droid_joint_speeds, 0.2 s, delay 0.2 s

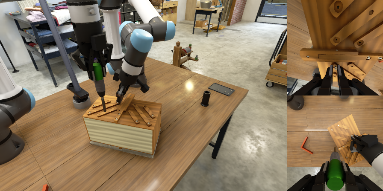R joints 29 -1 85 83 91 29, 417 -76 392, 1 0 -100, 0 100 0, 31. L joints 26 4 106 97 72 -126, 366 37 209, -33 -19 -92, 50 -87 0, 10. Camera 854 -306 619, -58 58 -57, 72 70 -3

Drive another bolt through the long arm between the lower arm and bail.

[0.35, 0.15, -0.08, 0.07, 0.00, 0.35, 0.75, -0.19, -0.17, 0.01, -0.13, 0.15, -0.01, 0.88]
